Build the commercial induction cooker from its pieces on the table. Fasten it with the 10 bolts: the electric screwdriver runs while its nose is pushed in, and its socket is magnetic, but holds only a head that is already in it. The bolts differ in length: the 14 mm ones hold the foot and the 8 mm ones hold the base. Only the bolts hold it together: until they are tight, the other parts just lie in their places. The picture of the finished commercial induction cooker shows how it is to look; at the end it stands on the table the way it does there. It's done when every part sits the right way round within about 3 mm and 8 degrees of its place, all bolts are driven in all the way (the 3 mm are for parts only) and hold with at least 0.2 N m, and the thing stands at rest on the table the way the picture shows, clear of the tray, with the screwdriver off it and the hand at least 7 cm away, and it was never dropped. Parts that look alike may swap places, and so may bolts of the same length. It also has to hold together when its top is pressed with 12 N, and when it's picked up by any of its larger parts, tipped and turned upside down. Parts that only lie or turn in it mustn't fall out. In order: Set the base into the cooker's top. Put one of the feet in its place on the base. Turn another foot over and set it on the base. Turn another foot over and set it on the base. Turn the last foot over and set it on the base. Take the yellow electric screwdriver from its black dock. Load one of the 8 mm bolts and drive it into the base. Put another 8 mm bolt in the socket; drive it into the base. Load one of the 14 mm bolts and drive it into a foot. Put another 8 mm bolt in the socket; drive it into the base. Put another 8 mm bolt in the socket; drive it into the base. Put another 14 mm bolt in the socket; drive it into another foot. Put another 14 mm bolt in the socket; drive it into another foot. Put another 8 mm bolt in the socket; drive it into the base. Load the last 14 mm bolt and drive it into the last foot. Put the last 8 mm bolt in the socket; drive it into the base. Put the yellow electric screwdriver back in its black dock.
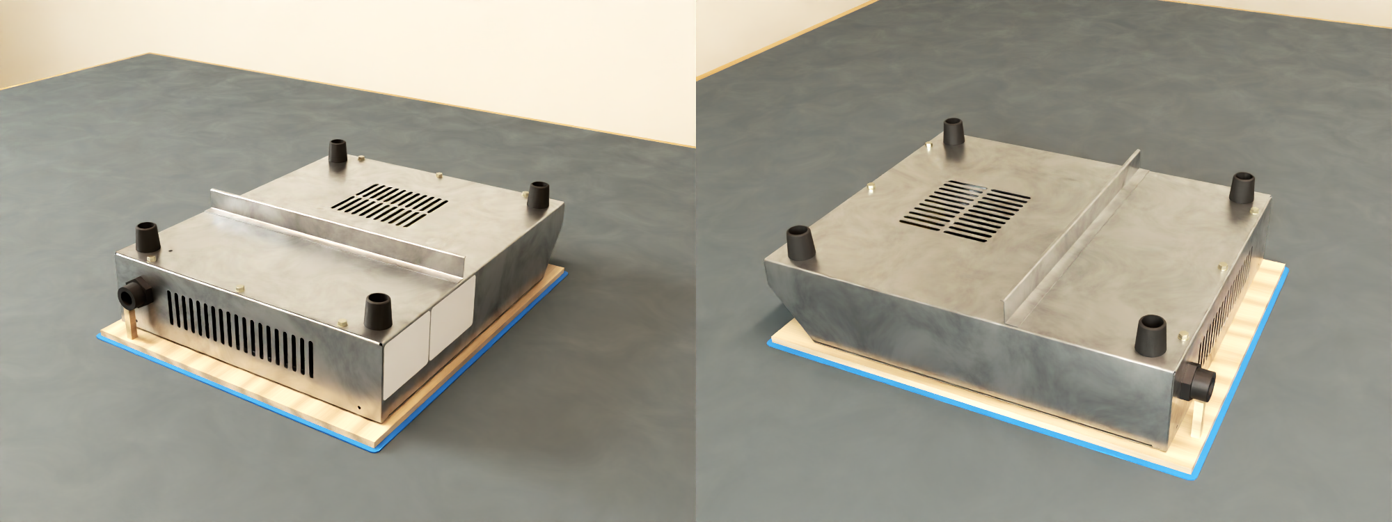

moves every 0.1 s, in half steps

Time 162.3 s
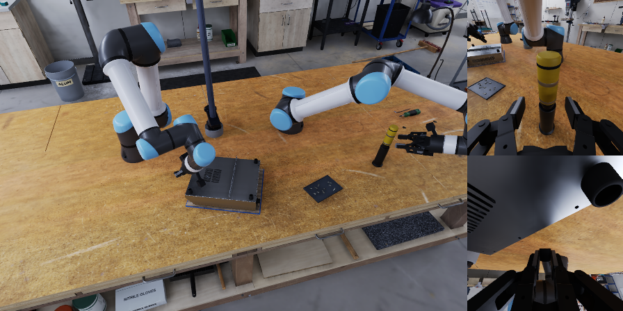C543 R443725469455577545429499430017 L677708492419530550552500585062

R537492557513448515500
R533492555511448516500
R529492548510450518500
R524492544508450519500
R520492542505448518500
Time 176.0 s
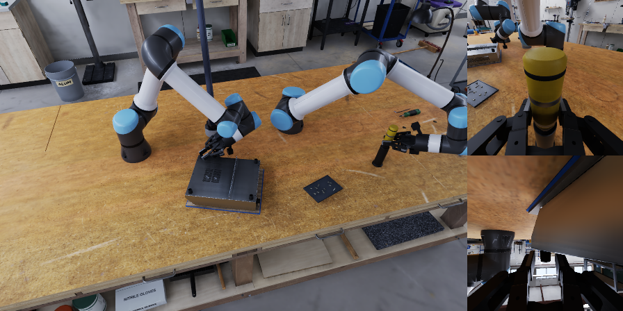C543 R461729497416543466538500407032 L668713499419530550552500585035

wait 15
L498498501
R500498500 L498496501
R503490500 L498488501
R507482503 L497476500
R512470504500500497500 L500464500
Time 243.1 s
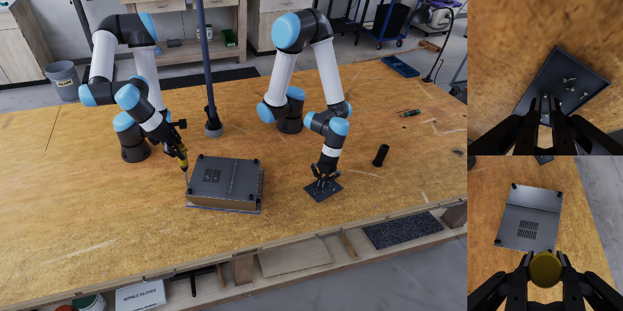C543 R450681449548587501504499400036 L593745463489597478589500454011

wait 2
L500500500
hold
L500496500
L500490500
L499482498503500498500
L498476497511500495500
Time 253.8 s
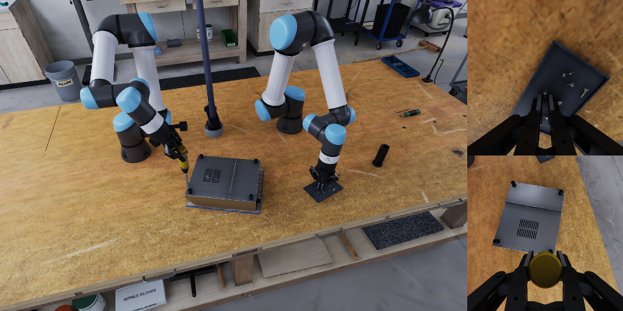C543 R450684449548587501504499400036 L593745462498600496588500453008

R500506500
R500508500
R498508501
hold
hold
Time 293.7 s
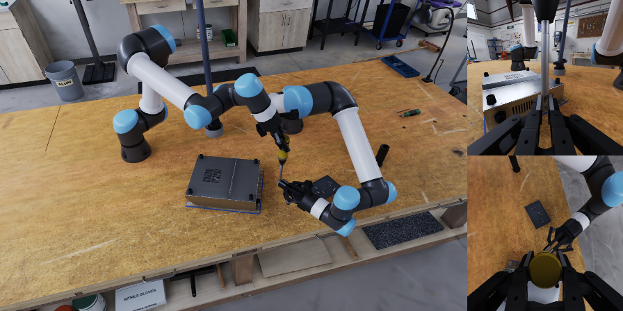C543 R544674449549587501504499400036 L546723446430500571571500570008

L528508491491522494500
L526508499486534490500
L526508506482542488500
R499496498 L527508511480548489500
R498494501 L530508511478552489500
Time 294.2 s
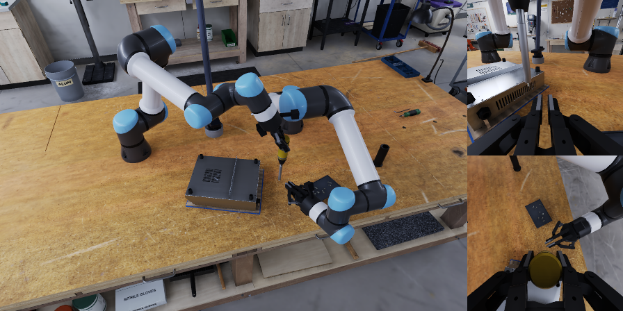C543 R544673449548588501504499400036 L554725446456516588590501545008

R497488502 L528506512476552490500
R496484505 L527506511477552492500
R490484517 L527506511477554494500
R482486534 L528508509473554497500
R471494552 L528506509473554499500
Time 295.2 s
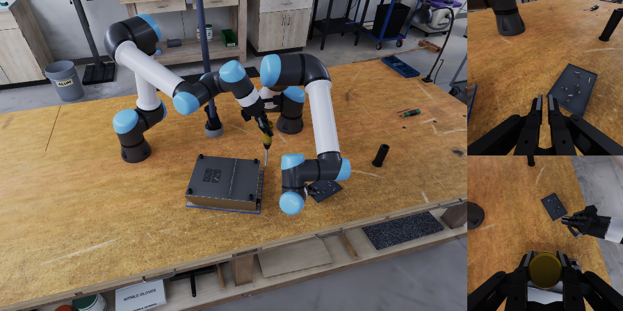C543 R531674473549587501504499400036 L569729450538557573588502453008

R470522555 L525506507476554514500
R479526537 L526506506477552516500
R489522520 L526504509480552517500
R496518508 L524504510482552520500
R498510501 L523506508483552521500
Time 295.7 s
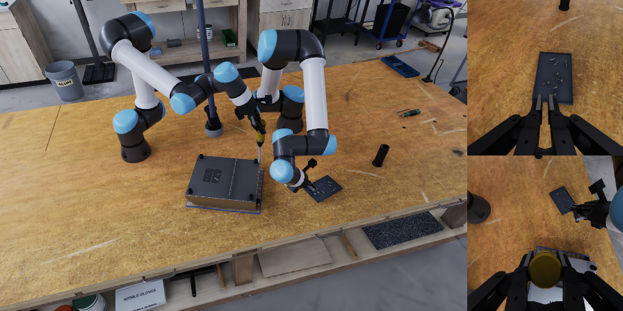C543 R526680482549587501504499400036 L576731452553575539557502418008

R498504501 L525506507486552522500
L523506508489552522500
L521504510490552524500
L523506508493552525500
L523506508494552523500
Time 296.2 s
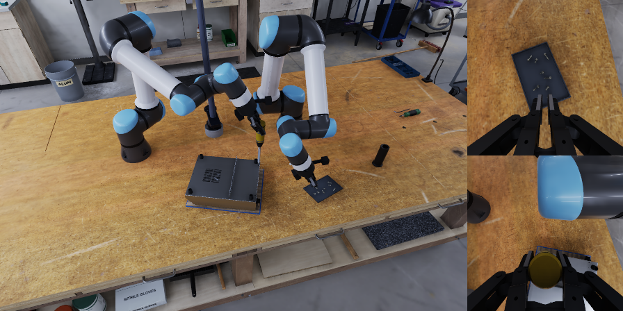C543 R526681482549587502504499400036 L582733454546589508512503401008

L521506510497552524500
L521506510500550524500
L521506510503550525500
L521506510506552525500
L522506511509550523500
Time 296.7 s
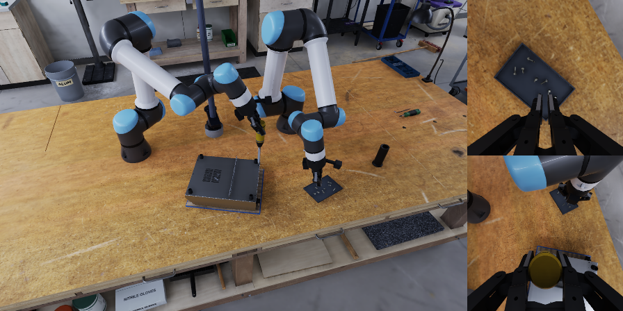C543 R526681482548587502504499400036 L588735457523597493464502407008

L522504511510548522500
L520506511513550522500
L520506511514550520500
L520508511514544517500
L517512507514536512500
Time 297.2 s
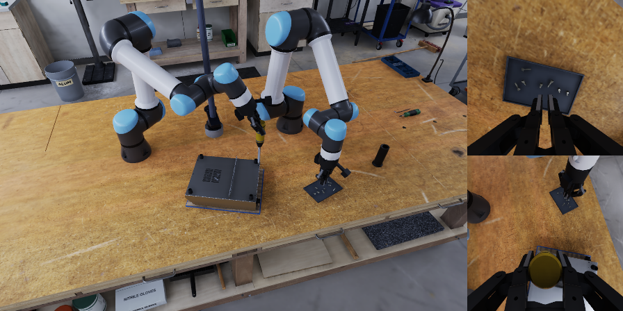C543 R526681482548587501504499400036 L594736460502600500426502432008

L511516505509524509500
L507514503506514505500
L504508502
L501504502500502500500
L500502500
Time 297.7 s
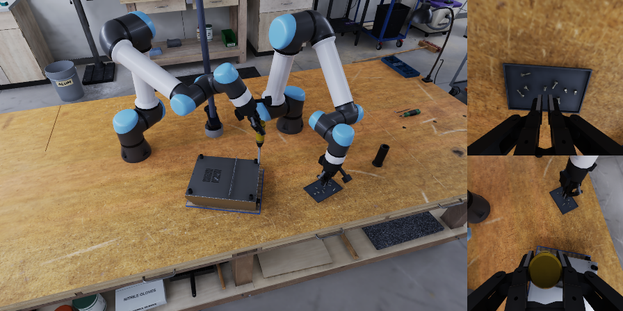C543 R526681482548587501504499400036 L595739460498600505418501443008

L499500498500500500500
L500500500
L500500500
hold
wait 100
L498500501500498500500
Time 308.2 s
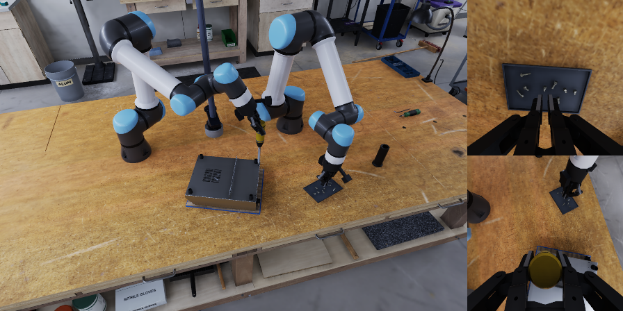C543 R526681482548587501504499400036 L595739460498600505418501443008

L493498500500496500500
L481494501500488500500
L473492504500482500500
L465496505500476500500
L465500505500476500500
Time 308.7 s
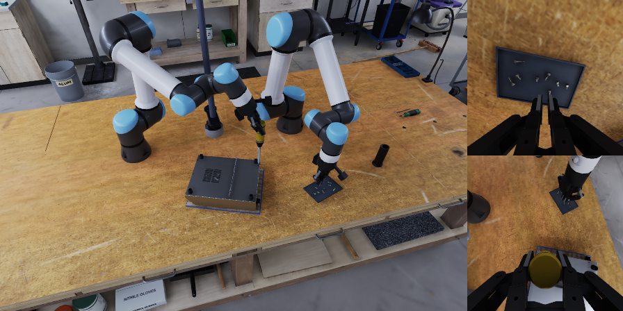C543 R526681482548587501504499400036 L589738461497600505428501431008

L473504504500482500500
L487506502500490500500
L494506499
hold
hold
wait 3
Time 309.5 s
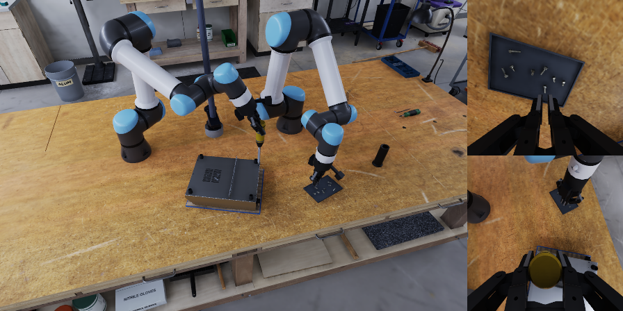C543 R526681482548587501504499400036 L586739461497600504433501426008

hold
hold
hold
hold
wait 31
R500500500
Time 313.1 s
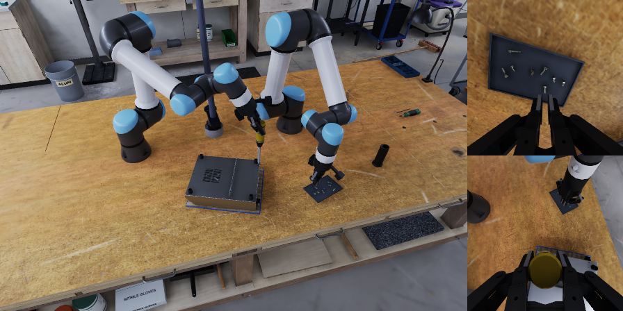C543 R526681482548587501504499400036 L586739461497600504433501426008

R500502500 L498502501
R499506498 L498504501
R499510498 L500508500
R499510498 L500514500
R500508500 L500516503
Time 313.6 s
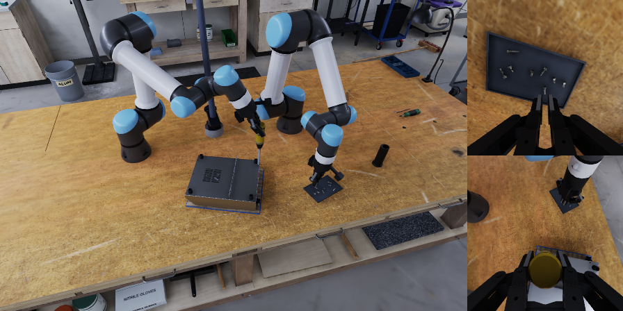C543 R525683482548587501504499400036 L586741461497600504433501426008

R500506500 L500516503
R500506500 L500512500
R498504501 L500510500
R497502500 L500506500
L500506500
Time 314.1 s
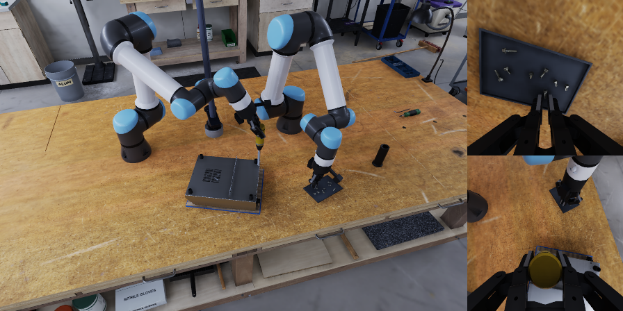C543 R525685482549587501504499400036 L586744462497600504433501426008

R500500500 L500506500
hold
L500502500
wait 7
R500502497
R503502498
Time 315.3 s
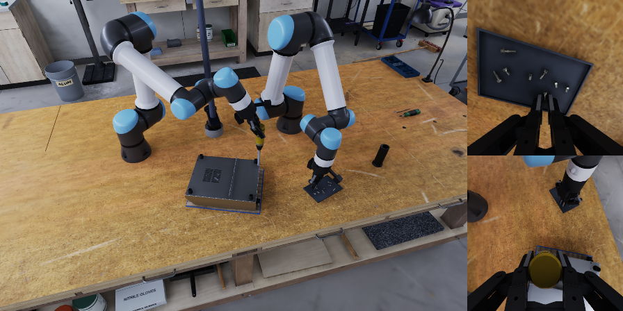C543 R525685482548587502504499400036 L586745462497600504433501426008

R503502500
R501500504
R498500504
R498500504
R497500502
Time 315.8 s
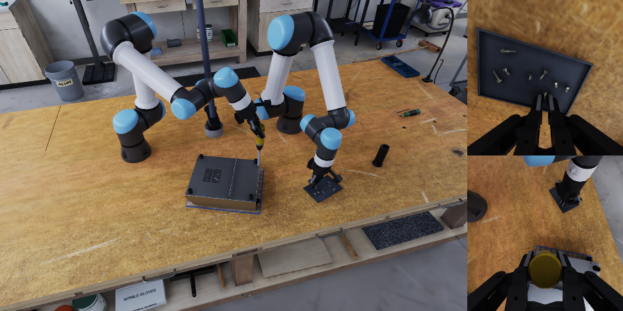C543 R525685482549587501504498400036 L586745462497600504433501426008

R497500500
R496500498
R498500497
R500500497
R503500498
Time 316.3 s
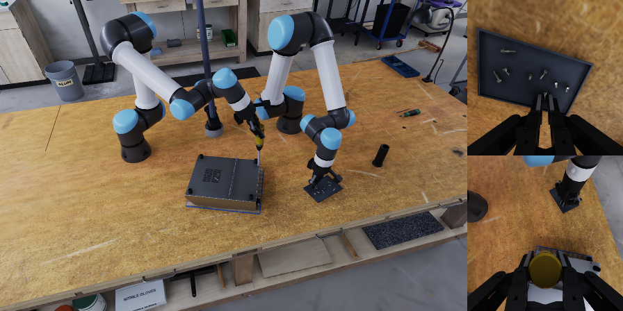C543 R525685482549587501504499400036 L586745462497600504433501426008

R503500498
R503500500
R502500503
hold
R498500501
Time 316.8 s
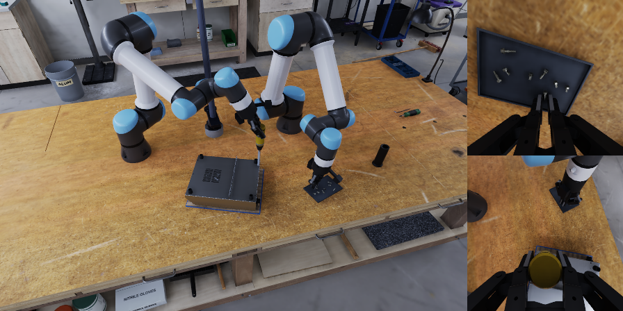C543 R526685482548588501504499400036 L586745462497600504433501426008

R497500500
hold
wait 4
R500502500
R498504501
R498506501
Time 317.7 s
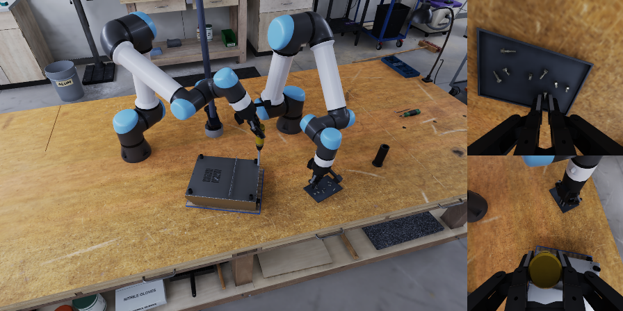C543 R525685482549587501504499400036 L586745462497600504433501426008

hold
R500506500
hold
R498506501
R498506501
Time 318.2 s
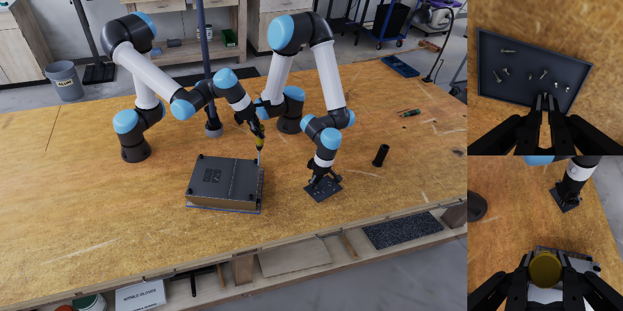C543 R525686482549587501504499400036 L586745462497600504433501426008

hold
hold
R500508500
hold
hold
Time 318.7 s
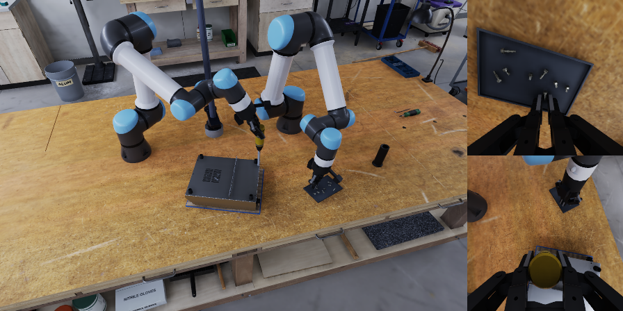C543 R525686482549587501504499400036 L586745462497600504433501426008

hold
hold
hold
hold
hold
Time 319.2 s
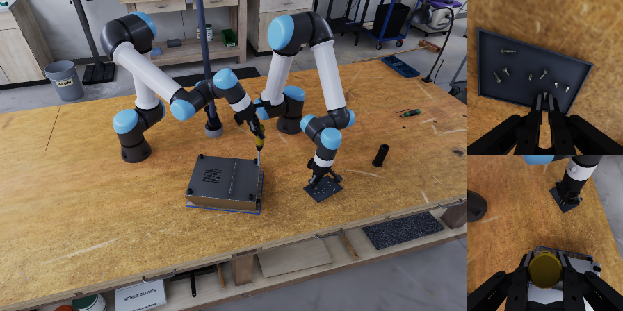C543 R525686482549587501504499400036 L586745462497600504433501426008

hold
hold
hold
hold
R498506501
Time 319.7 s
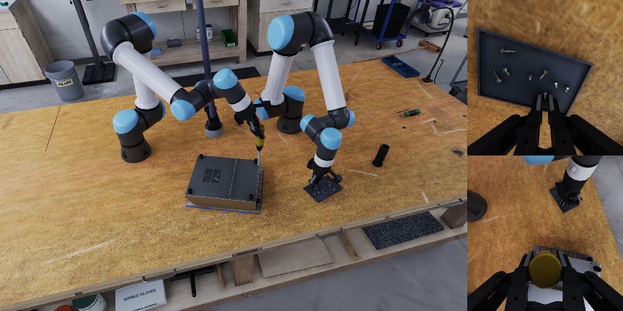C543 R525686482549587501504499400036 L586745462497600504433501426008

R498508501
hold
hold
hold
hold
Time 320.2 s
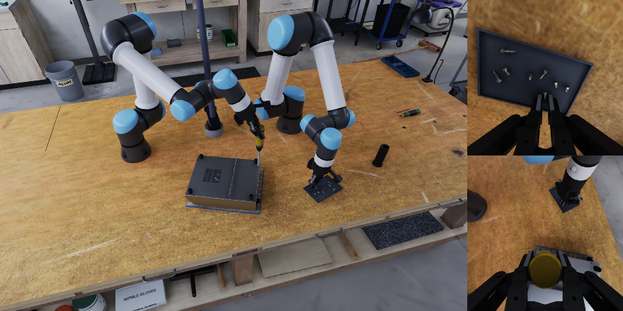C543 R525686482549587501504499400036 L586745462497600504433501426008

hold
R500508500
hold
hold
hold
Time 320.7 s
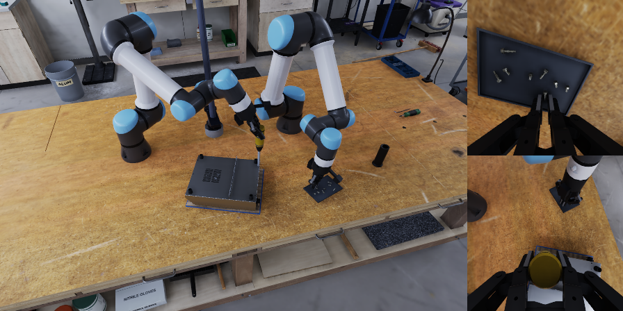C543 R525686482549587501504499400036 L586745462497600504433501426008

hold
hold
R498508501
hold
hold
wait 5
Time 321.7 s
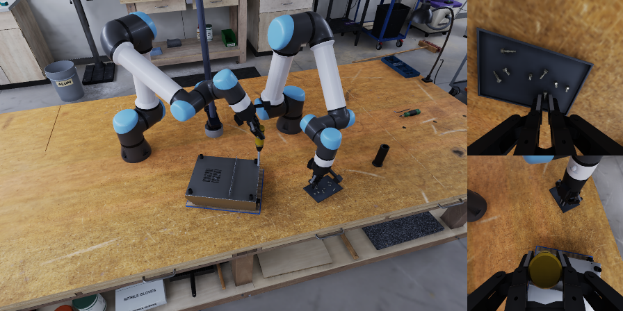C543 R525687482549587501504499400036 L586745462497600504433501426008

hold
L500502500500500500492
R500504500
R498502501
R498496501
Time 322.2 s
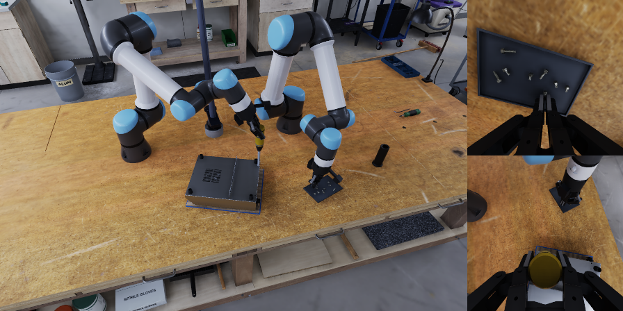C543 R525686482549587501504499400036 L586745462497600504433501426002

R498486501
R500478500
R500468500 L500502500500500500508
R500474500 L500500500
R500486500 L500498500
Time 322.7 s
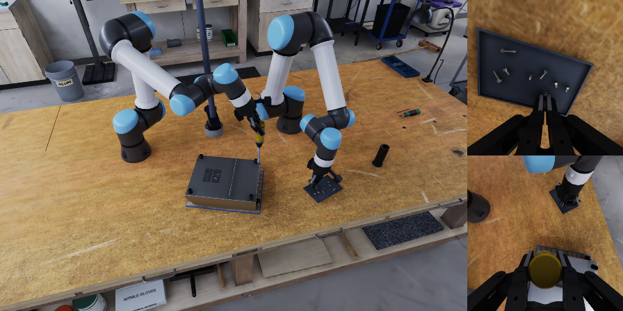C543 R525681482548588501504499400036 L586745462497600504433501426002

R500494500 L500496500
R500496500
hold
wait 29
L500498500
L499492498500498500500
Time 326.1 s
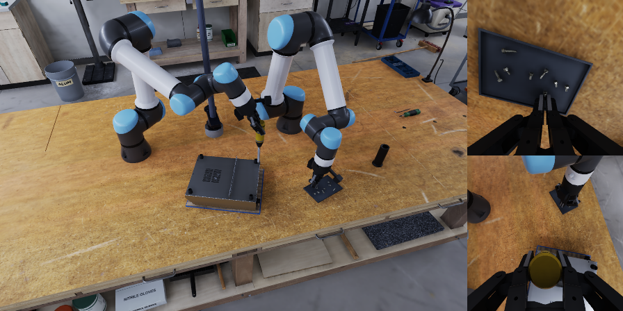C543 R525681482548587501504499400036 L586745462497600504433501426003

L497482500500496500500
L495468496498490497500
L493452493493480490500
L489440491491468484500
L486436490491458480500
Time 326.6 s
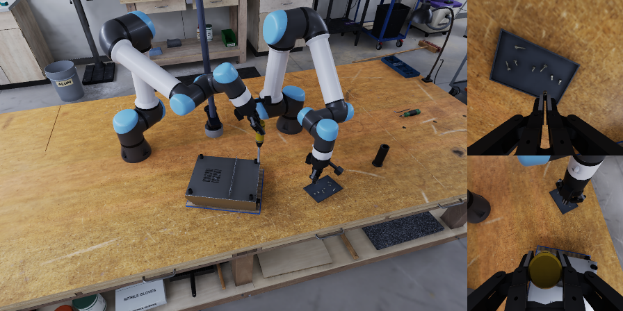C543 R525681482548587502504499400036 L584734460504600500445502416003

L483436490490452478500
L482440488491450477500
L484444487494450475500
L482448488496450473500
L482452488498450472500
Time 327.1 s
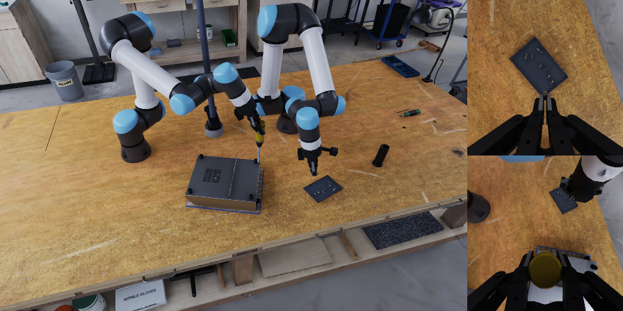C543 R525681482548588501504499400036 L579718457528596499489502401003

L483458490501450473500
L483462490505448472500
L483466490507450475500
L481470491509450474500
R500498497 L481474491512448475500
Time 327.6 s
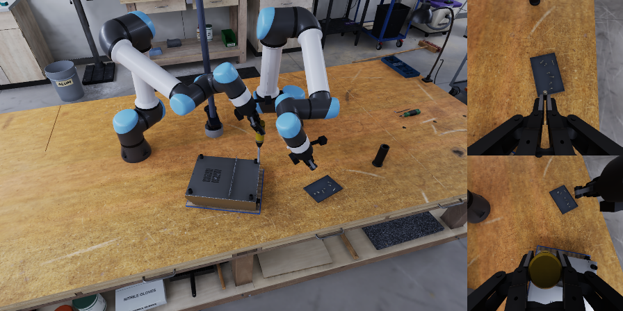C543 R525681482548588501504499400036 L575707454547586518536500407003

R506492488 L481478491516448477500
R515486472 L480482492518448480500
R526478453 L478486493521448481500
R536470436 L480492492523448481500
R544464423 L480496492525446483500
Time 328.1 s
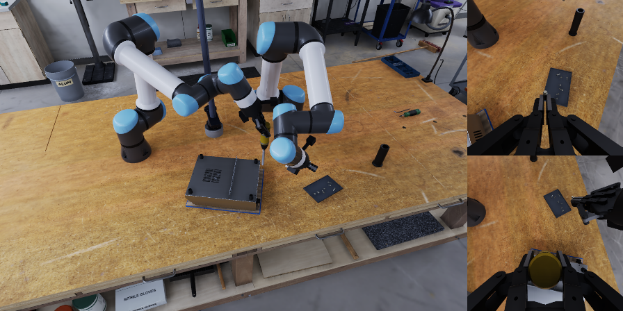C543 R531676472548588502504499400036 L569702452547571553575500433003

R548464418 L480500492525446487500
R546466419 L479504490526448489500
R541472425 L479508490528448491500
R534480440 L476512490530446494500
R522492462 L476516490529446497500
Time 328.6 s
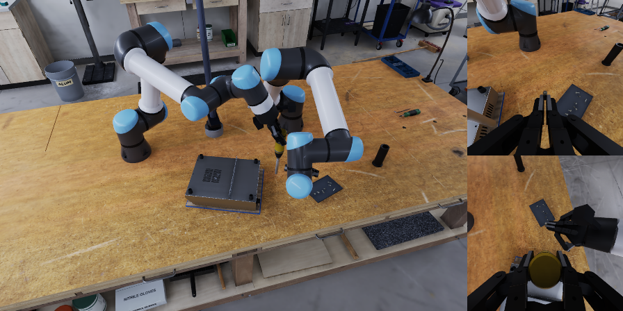C543 R542669452548588502505500400036 L563703450522552583597500475003

R511498478 L476520490530446498500
R506500491 L476522490530444501500
R502500499 L478526489528446505500
L476532487527446508500
L476536487527446511500
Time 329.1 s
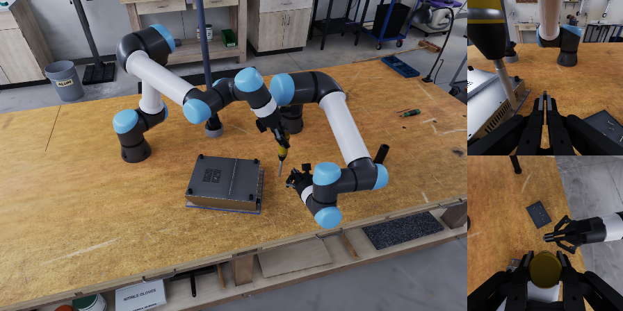C543 R544669449548587501504499400036 L556709447478528594597500523003

L478540486525444512500
L477544484524446513500
L475546486522448514500
L475542493518456515500
L477534502511464512500
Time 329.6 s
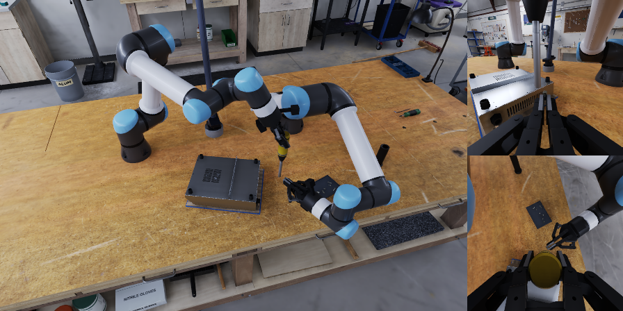C543 R544669449548587501504499400036 L549720445437504578578499563003

L476520507507476507500
L480508509
L485502510
L493500507
L497500502500498500500
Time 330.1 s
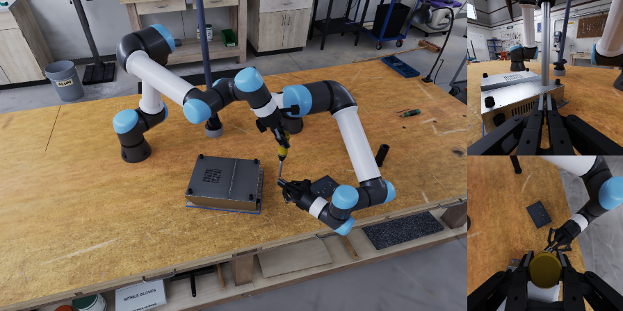C543 R544669449548587501504499400036 L544722447430499571571499570003

hold
hold
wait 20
R500500500
R499502498
R498506497
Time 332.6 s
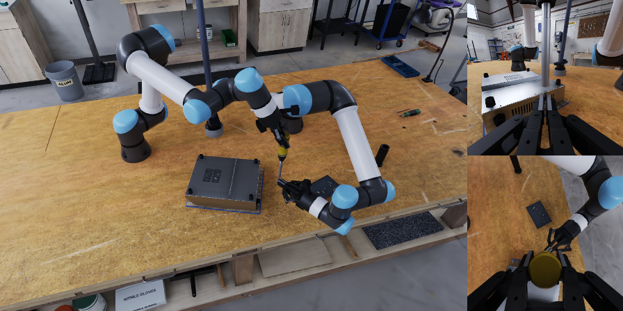C543 R544669449548588501504499400036 L544722447429499570570499571003

R497508495
R498508497
R499506498
R500504500
R498504501
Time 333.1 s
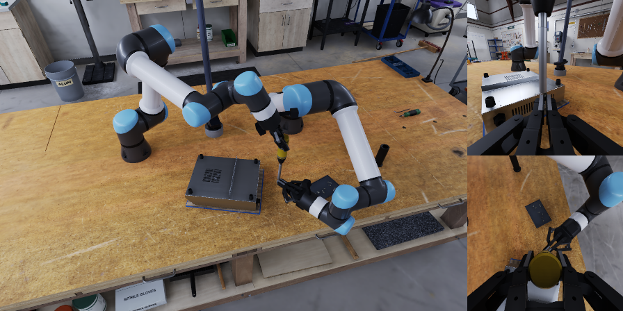C543 R543672448548587501504499400036 L544722447429499570570499571003

R498504501
hold
R498500501
hold
R498502501
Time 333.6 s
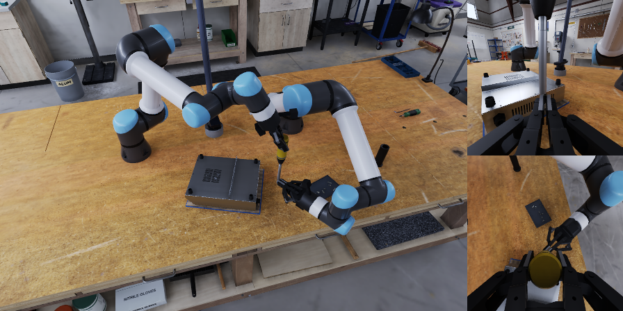C543 R543672449549587501504499400036 L544722447429499570570499571003

hold
L500500500500500500497
hold
hold
hold
hold
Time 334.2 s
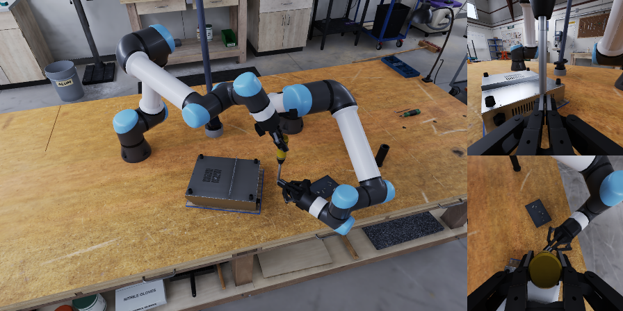C543 R543673449549587501504499400036 L544723447429499570570499571002

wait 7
R502500503
R503498505
R502500503
R498502501
R498506501
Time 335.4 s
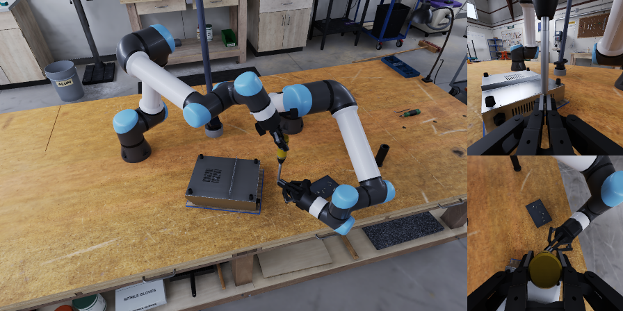C543 R543673449549587501504499400036 L544723447429499570570499571002

R500508500
R500510500
hold
R502506499
hold
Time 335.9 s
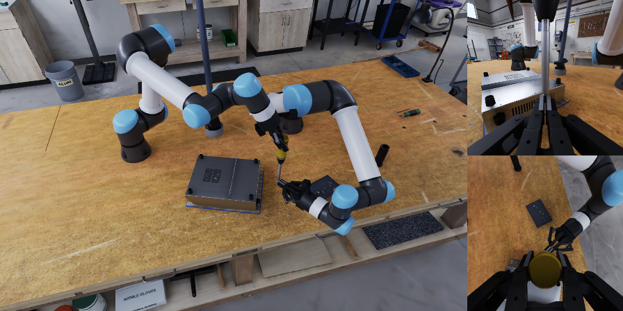C543 R543673449549587502504499400036 L544723447429500570570499571002

R502502499
R500494500
hold
R500498500
hold
R500498500
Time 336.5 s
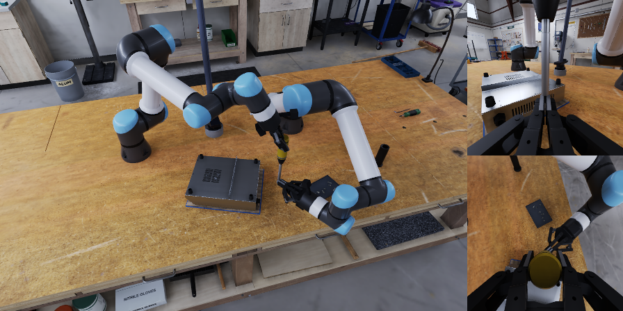C543 R543673449549587502504499400036 L544722447429499570570499571001

hold
hold
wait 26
L501500502500500500503
hold
L500500500
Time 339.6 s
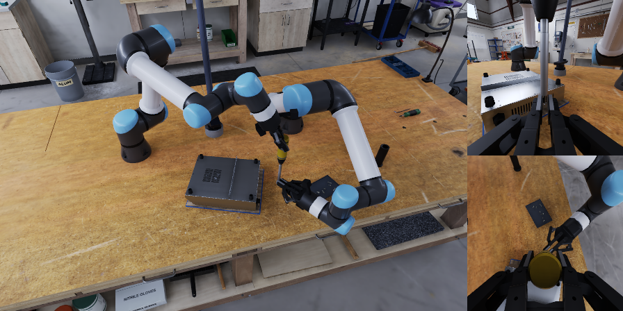C543 R543673449548587501504499400036 L544722447429499570570499571008

R500496500 L500500497
R500494500 L502500496
R498488501 L508502494
R496480501 L515504490497504500500
R484474499 L522506487492510496500
